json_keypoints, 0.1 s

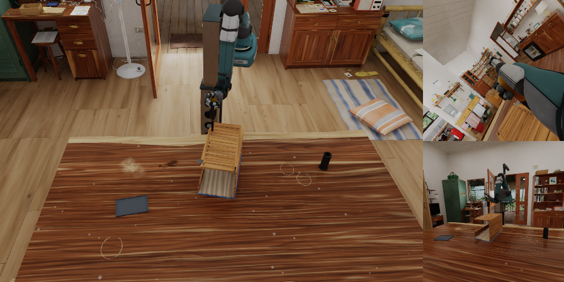R 22 -623 391, 51 -86 7, -86 -50 5, 0, tips 69 93 79, 21 38 75, 5 33 68. Base. Camera 158 -1765 1282, -11 72 -69, 99 15 1
{"arm": {"points": [-38.6, -519.7, 381.7, 30.8, -617.8, 390.2, 13.6, -627.8, 391.2], "thumb": [69.1, 92.9, 79.0], "index": [21.4, 38.0, 75.3], "middle": [4.7, 33.0, 68.3]}, "base": [0.0, 0.0, 0.000]}

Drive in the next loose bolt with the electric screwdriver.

{"arm": {"points": [-38.7, -519.5, 377.7, 30.5, -617.5, 387.1, 13.3, -627.6, 388.1], "thumb": [64.1, 95.6, 79.5], "index": [22.2, 39.1, 68.3], "middle": [4.9, 35.6, 60.3]}}
